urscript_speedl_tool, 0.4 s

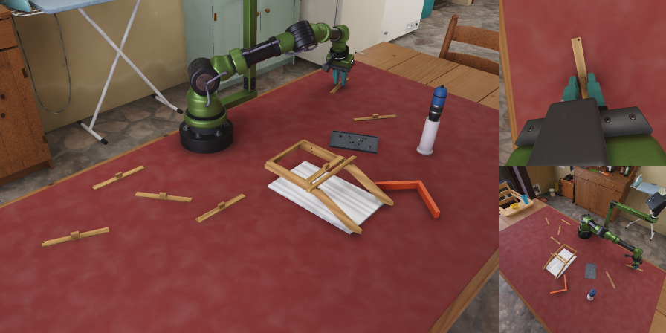R 358 748 1636, 18 94 30, 86 0 -52, 20. Camera 771, 0 58 82, 100 -1 0

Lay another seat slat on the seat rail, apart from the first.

speedl(in_tool([0.000, 0.000, -0.001, 0.00, 0.00, 0.00]), a=5)
rq_move(234)
